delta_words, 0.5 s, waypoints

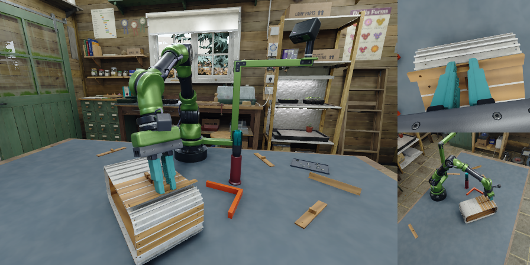R -73 215 355, 17 96 -23, -80 0 -59, 17. Camera 366, 0 26 97, 100 0 0

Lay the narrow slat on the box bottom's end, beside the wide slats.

R down 3 near 1 tipaway 0 close 17
